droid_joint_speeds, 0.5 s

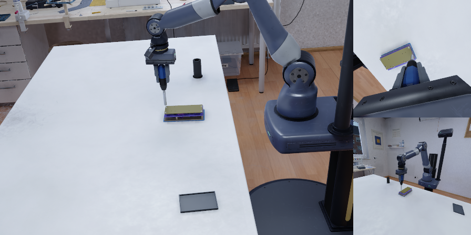R joints 13 39 70 0 71 -94, 563 -114 169, 0 0 -100, 99 -16 0, 28. Torso joints 430. Base. Camera 447 1427 900, 4 -86 -51, -100 0 -8

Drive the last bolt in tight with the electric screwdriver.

[0.03, 0.02, 0.02, 0.00, -0.04, -0.03, 1.00, 0.000, 0.000, 0.000, 0.000]
